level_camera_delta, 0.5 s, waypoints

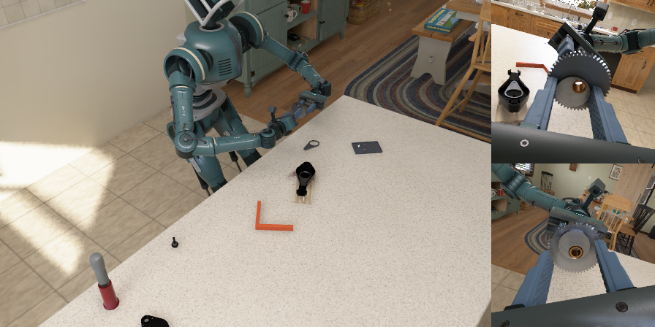R 155 1002 1632, 54 0 84, 73 -50 -47, 47. L 189 1015 1667, -55 0 -84, -84 -1 55, 36. Base. Camera 1199, -2 61 79, 100 4 0

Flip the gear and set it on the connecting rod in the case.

R512501514 L500499500500500500464 B500500500
